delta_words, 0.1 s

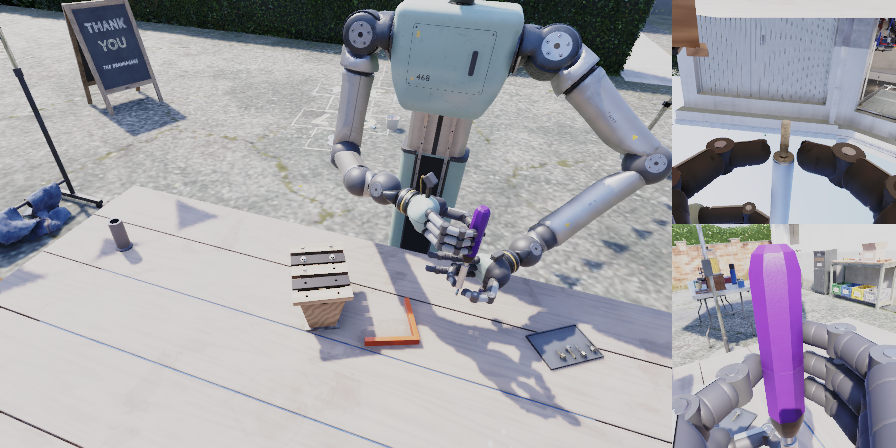R 291 504 620, 69 1 -73, -73 0 -69, 21, tips 0 -21 145, 23 18 146, 0 18 146, -23 18 146. L 296 658 617, -85 5 -52, 52 -1 -85, 15, tips 0 17 129, 23 -99 132, 0 -16 130, -23 -102 130. Base. Camera 807, 2 61 79, 100 -3 0

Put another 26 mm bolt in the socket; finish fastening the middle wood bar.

R up 1 close 15t500531484i500482493m500483494r500482493 L right 3 away 3 close 1t500500500i500495496m500500500r500499499 B500500500
